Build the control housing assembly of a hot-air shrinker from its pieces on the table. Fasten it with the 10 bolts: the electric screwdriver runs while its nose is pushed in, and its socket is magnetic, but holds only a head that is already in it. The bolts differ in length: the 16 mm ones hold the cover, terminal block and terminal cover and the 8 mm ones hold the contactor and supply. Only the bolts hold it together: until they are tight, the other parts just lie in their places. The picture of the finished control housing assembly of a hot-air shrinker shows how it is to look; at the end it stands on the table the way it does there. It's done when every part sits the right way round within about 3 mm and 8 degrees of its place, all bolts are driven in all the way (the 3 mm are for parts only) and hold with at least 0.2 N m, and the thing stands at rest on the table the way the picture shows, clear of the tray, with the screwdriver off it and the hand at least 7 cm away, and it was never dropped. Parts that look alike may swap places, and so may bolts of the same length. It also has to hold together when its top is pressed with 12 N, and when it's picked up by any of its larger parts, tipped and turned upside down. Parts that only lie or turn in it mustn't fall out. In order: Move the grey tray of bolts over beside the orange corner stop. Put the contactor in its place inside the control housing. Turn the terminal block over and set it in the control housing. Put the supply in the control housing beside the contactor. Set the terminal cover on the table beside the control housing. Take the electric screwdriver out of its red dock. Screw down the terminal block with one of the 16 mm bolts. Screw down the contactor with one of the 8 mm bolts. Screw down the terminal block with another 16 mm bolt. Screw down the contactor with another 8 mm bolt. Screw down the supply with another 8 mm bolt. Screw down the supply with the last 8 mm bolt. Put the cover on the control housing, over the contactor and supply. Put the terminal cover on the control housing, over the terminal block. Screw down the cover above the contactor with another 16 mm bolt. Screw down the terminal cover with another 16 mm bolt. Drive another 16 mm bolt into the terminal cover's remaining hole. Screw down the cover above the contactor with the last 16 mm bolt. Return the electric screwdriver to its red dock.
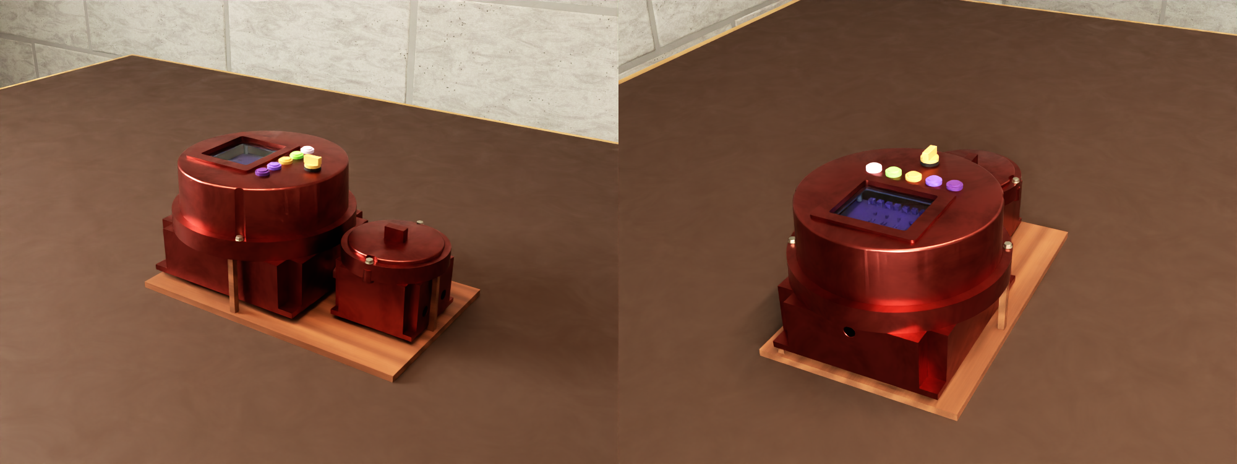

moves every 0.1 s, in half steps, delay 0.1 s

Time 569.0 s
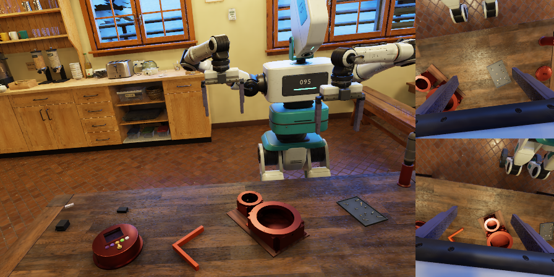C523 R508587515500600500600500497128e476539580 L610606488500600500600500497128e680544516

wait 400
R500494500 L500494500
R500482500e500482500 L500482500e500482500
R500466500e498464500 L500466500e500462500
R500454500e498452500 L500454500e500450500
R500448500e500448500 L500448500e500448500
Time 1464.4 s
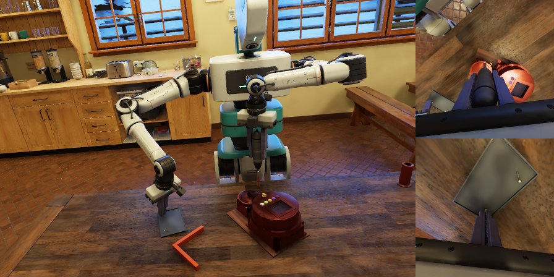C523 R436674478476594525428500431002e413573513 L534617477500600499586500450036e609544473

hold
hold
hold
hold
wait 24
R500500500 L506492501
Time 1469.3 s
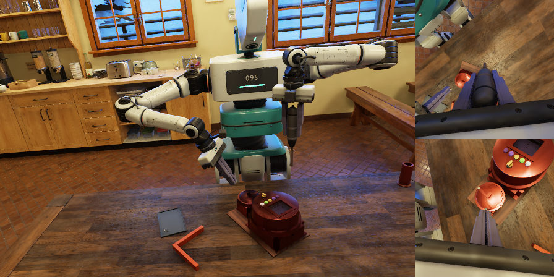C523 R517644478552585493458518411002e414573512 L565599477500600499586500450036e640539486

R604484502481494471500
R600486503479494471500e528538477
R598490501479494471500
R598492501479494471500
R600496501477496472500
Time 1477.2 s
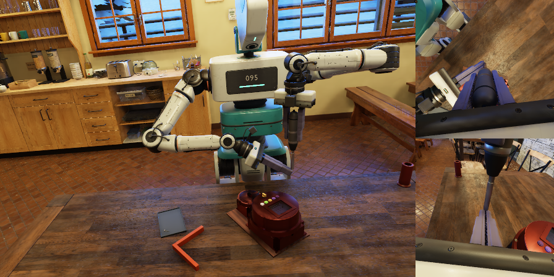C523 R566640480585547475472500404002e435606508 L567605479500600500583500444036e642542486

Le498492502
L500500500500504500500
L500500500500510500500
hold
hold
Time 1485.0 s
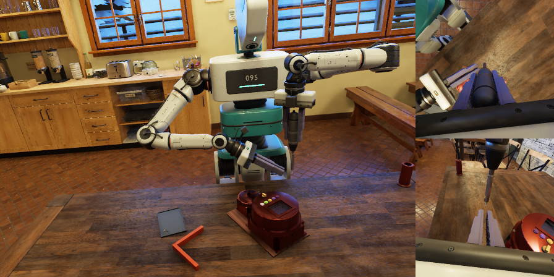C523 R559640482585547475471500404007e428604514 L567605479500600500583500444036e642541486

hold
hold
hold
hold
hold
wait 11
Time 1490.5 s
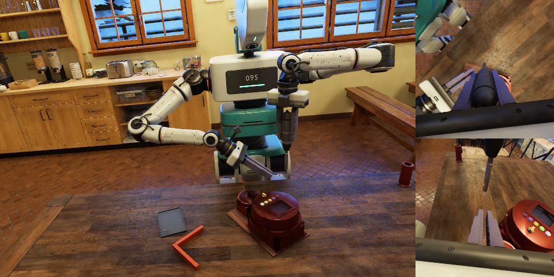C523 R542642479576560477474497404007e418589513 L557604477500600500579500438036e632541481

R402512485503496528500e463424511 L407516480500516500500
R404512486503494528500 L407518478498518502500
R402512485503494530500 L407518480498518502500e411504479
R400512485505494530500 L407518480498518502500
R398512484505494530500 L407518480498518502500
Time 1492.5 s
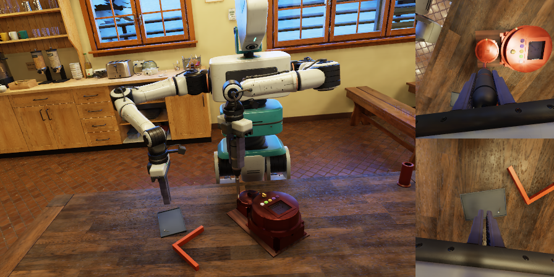C523 R446651465500600500497500400007e406564526 L514619468500600500559500419036e589548472

hold
R500500500
hold
hold
hold
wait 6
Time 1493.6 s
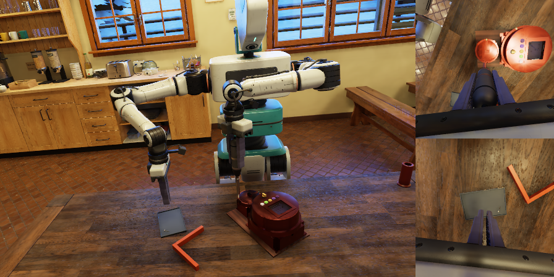C523 R446651465500600500497500400007e406564525 L514619468500600500559500419036e589548472

hold
hold
hold
hold
hold
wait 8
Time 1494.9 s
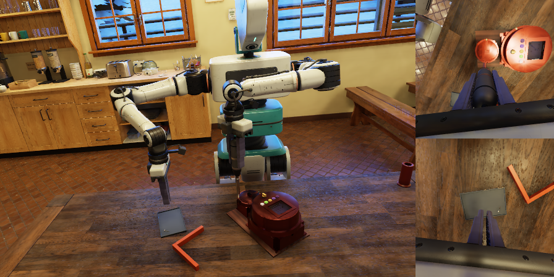C523 R446651465500600500497500400007e406564525 L514619468500600500559500419036e589548472

hold
hold
hold
hold
hold
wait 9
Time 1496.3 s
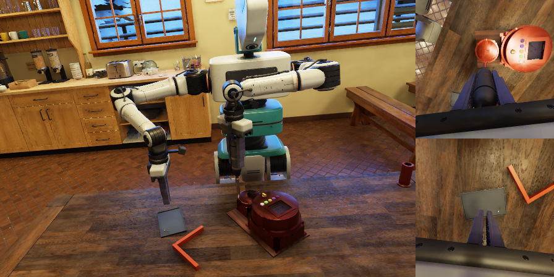C523 R446651465500600500497500400007e406564525 L514619468500600500559500419036e589548472

hold
hold
hold
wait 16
L500498500
L502500498
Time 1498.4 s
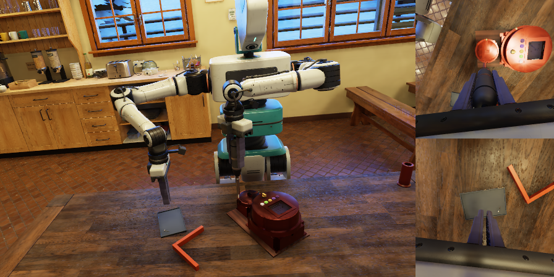C523 R446651465500600500497500400007e406564525 L514619468500600500559500419036e589548472

L505500495
L506500491
L506502491
L505504493
L503504495
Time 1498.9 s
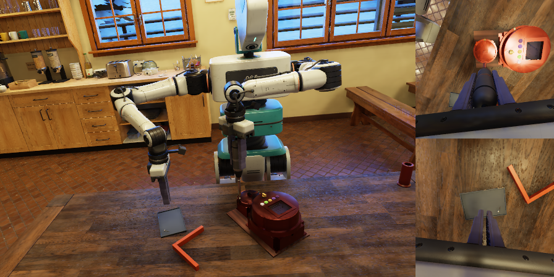C523 R446651465500600500497500400007e406564525 L515620466500600500559500419036e590549472

L502502498
L500502500
L500504500
L500506500
L500506500
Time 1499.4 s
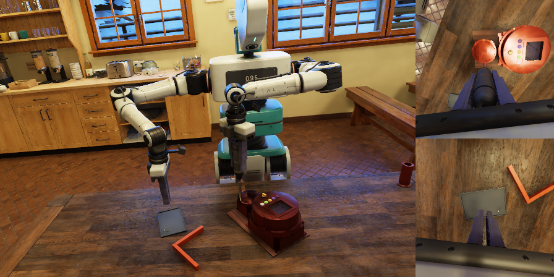C523 R446651465500600500497500400007e406564525 L516622465500600500559500419036e591550472

L500506500
L500504502
L500504502
hold
hold
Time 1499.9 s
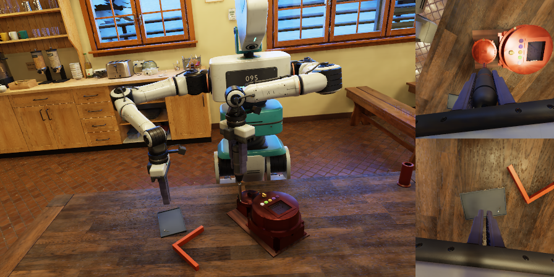C523 R446651465500600500497500400007e406564525 L516624466500600500559500419036e591551472

hold
hold
hold
hold
L500498500
hold
hold
L500498500
hold
hold
hold
hold
hold
L500498500
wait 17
L500498500
L500504500
L500508500
L500508500
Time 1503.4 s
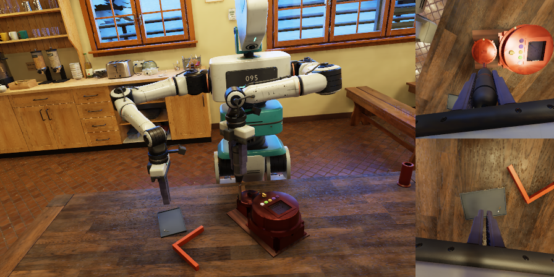C523 R446651465500600500497500400007e406564525 L515625465500600500559500419036e590551472

L500508500
hold
hold
hold
hold
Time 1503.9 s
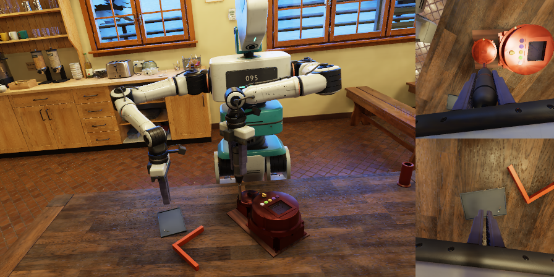C523 R446651465500600500497500400007e406564525 L515625465500600500559500419036e590552472

hold
hold
L500508500
hold
hold
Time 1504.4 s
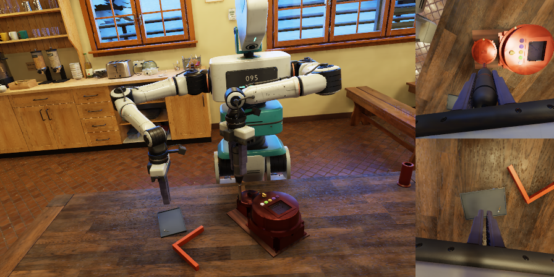C523 R446651465500600500497500400007e406564525 L515625465500600500559500419036e590552472

hold
hold
hold
hold
hold
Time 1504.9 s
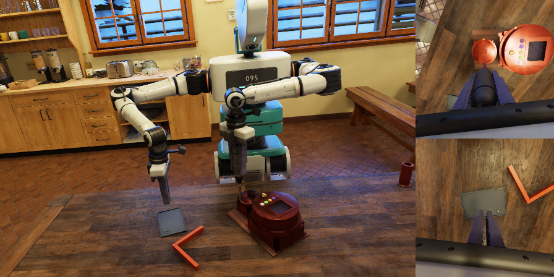C523 R446651465500600500497500400007e406564525 L515625465500600500559500419036e590552472

hold
hold
L500508500
hold
hold
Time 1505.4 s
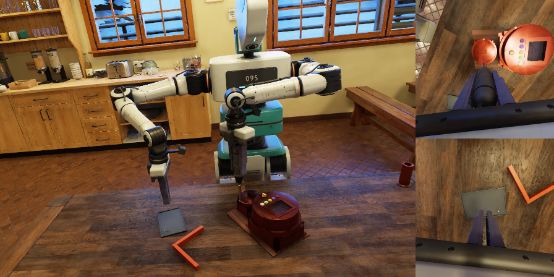C523 R446651465500600500497500400007e406564525 L515625465500600500559500419036e590552472

hold
hold
hold
hold
hold
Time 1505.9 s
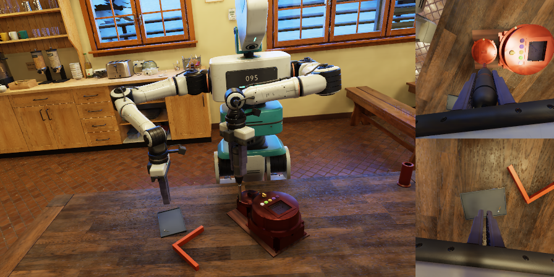C523 R446651465500600500497500400007e406564525 L515625465500600500559500419036e590552472

hold
hold
L500508500
hold
hold
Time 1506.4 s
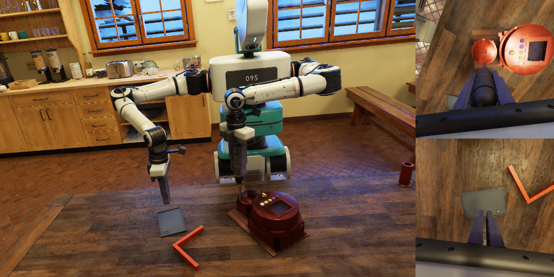C523 R446651465500600500497500400007e406564525 L515626465500600500559500419036e590552472

hold
hold
hold
hold
hold
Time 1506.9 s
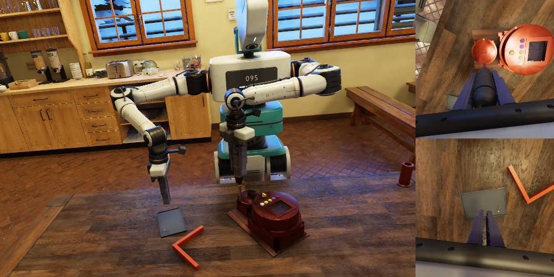C523 R446651465500600500497500400007e406564525 L515626465500600500559500419036e590552472

hold
L500508500
hold
hold
hold
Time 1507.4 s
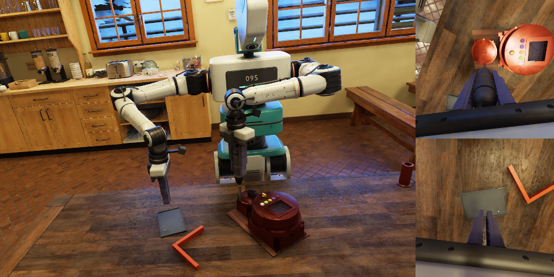C523 R446651465500600500497500400007e406564525 L515626465500600500559500419036e590552472

hold
hold
hold
hold
hold
